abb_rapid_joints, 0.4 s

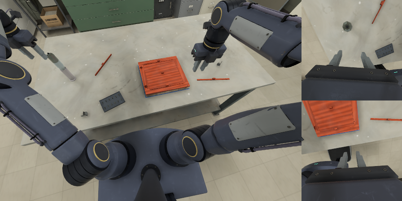R joints -9 1 -8 101 -20 79 5, 372 -289 283, 1 0 -100, 0 -100 0, 27. L joints 21 47 14 24 -31 104 -33, 573 475 281, -1 0 -100, -20 -98 1, 60. Torso joints 455. Base. Camera 35 -9 689, 45 -7 -89, -16 -99 0
T_ROB_R: MoveAbsJ [-8.9,0.6,-8.1,101.1,-20.2,79.1,4.9], vmax, fine, tool0;
T_ROB_R: g_MoveTo 26.8;
T_ROB_L: MoveAbsJ [21.5,46.9,14.3,23.6,-30.8,104.1,-32.8], vmax, fine, tool0;
T_ROB_L: g_MoveTo 60.4;
Set_torso [455.3];
Set_base [0.0,0.0,0.0];

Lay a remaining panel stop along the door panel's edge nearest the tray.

T_ROB_R: MoveAbsJ [-8.9,0.5,-8.0,101.1,-20.2,79.1,4.9], vmax, fine, tool0;
T_ROB_L: MoveAbsJ [21.4,47.1,14.3,23.1,-30.9,104.3,-32.9], vmax, fine, tool0;
Set_base [0.0,0.9,-11.6];
